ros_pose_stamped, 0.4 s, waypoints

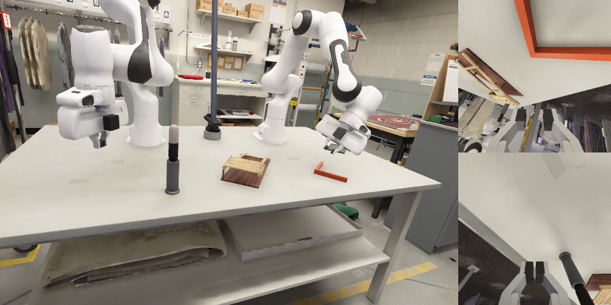R 577 -506 171, 0 1 -100, -80 60 1, 3. L 558 319 124, -1 -55 -84, 85 43 -29, 22. Camera 1292 -425 406, -87 36 -33, 35 93 10
right_pose: {position: {x: 0.5766, y: -0.5063, z: 0.1711}, orientation: {x: -0.445, y: 0.896, z: 0.004, w: 0.000}}
right_gripper: {position: 0.0027}
left_pose: {position: {x: 0.5582, y: 0.3190, z: 0.1236}, orientation: {x: 0.472, y: 0.834, z: -0.252, w: 0.134}}
left_gripper: {position: 0.0216}

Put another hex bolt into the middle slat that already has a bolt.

right_pose: {position: {x: 0.5765, y: -0.5065, z: 0.1713}, orientation: {x: -0.446, y: 0.895, z: 0.003, w: 0.005}}
right_gripper: {position: 0.0064}
left_pose: {position: {x: 0.5449, y: 0.3920, z: 0.1245}, orientation: {x: 0.179, y: 0.930, z: -0.288, w: 0.146}}
